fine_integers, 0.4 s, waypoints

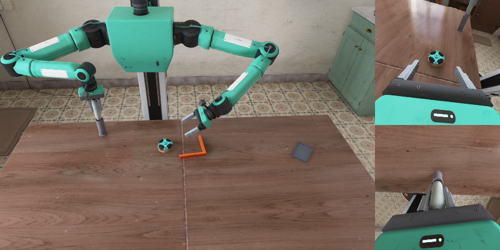R 366 -225 169, 1 1 -100, 26 -97 0, 30. L 451 225 118, 14 -84 -53, -99 -16 0, 95. Base. Camera 1443 240 989, -76 -1 -65, 0 100 0
36600,-22505,16899,-31095,-4143,-144,2994,45065,22508,11762,17586,-14935,9776,9455,0,0,0

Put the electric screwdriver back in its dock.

36665,-22504,16029,-31101,-4136,-151,2035,45064,22529,11755,17581,-14926,9780,9455,5,-10,1
